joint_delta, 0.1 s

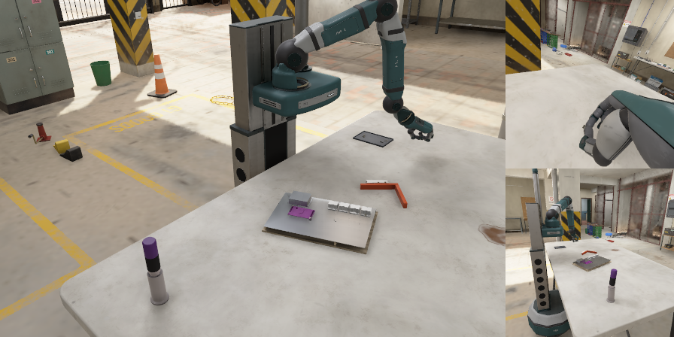R joints -54 58 115 -37 37, 349 452 55, -17 38 -91, 90 43 1, 0, tips 18 38 106, 19 51 108, 7 44 68. Torso joints 716. Base. Camera 1125 -1077 815, -68 56 -48, 65 76 -4

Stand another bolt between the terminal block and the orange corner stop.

R553512461519526500t500502499i500498499m500500501 B500500500
